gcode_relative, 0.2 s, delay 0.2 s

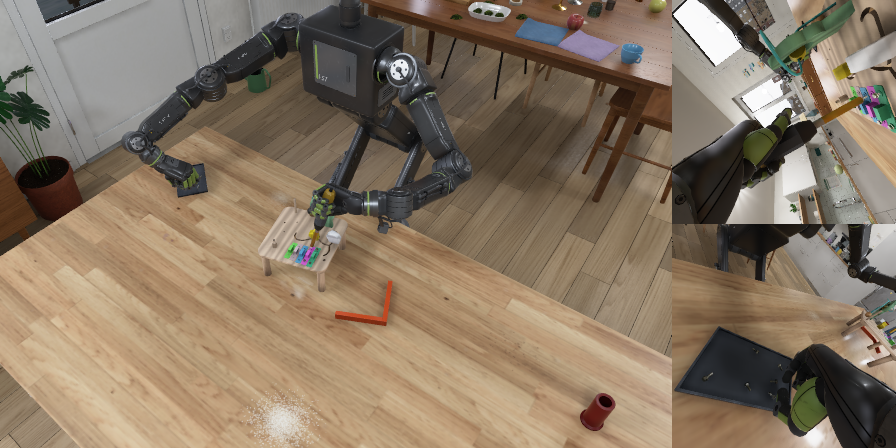R 546 -272 775, 0 0 -100, -61 79 0, 1, tips 18 35 107, 18 59 108, 6 43 74, -10 40 66, -22 39 59. L 604 297 1012, 95 -29 -11, 28 95 -13, 0, tips 65 -96 79, 21 -32 75, 5 -29 62, -11 -28 57, -27 -37 67. Base. Camera 1253 895 1890, -55 -43 -71, -60 80 -2

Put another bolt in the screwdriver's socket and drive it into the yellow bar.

T2 G91 G1 X0.5 Y0.0 Z-1.7
